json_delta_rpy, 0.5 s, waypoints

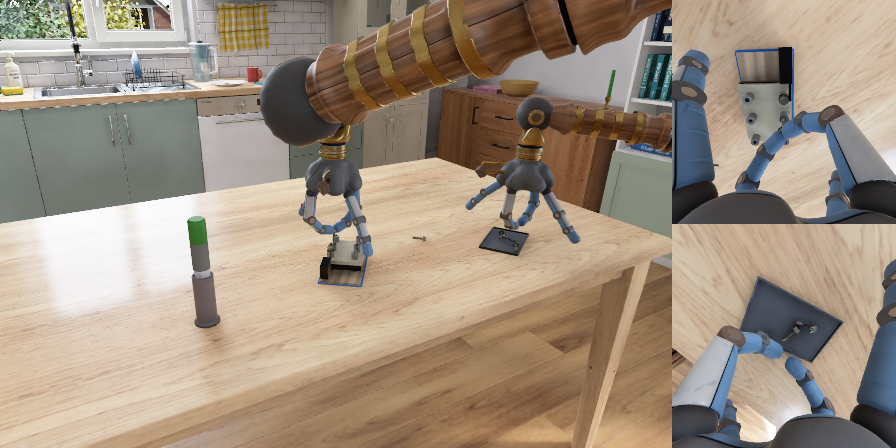R 510 -414 47, 0 0 -100, -6 -100 0, 12, tips 0 -16 163, 146 0 157, 0 16 162, -143 0 160. L 759 -1 78, 0 -1 -100, 17 99 -1, 0, tips 0 10 162, 127 0 171, 0 -10 162, -136 0 166. Base. Camera 19 726 524, 66 -65 -38, -70 -71 0

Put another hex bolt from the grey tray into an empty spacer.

{"right": {"position": {"x": 6.6, "y": 0.1, "z": -40.0}, "rotation": {"roll": -0.2, "pitch": -0.1, "yaw": 1.3}, "thumb": {"thumb_x": 0.0, "thumb_y": -0.1, "thumb_z": 0.0}, "index": {"index_x": -0.3, "index_y": 0.0, "index_z": 0.4}, "middle": {"middle_x": 0.0, "middle_y": 0.1, "middle_z": 0.0}, "ring": {"ring_x": -4.1, "ring_y": 0.0, "ring_z": -4.0}}, "left": {"position": {"x": 0.3, "y": 1.3, "z": -2.3}, "thumb": {"thumb_x": 0.0, "thumb_y": -3.0, "thumb_z": -2.0}, "index": {"index_x": -6.1, "index_y": 0.0, "index_z": 3.6}, "middle": {"middle_x": 0.0, "middle_y": 4.7, "middle_z": -2.9}, "ring": {"ring_x": 3.6, "ring_y": 0.0, "ring_z": 2.6}}, "base": {"forward": -0.1, "left": 0.0, "turn_left": 0.0}}
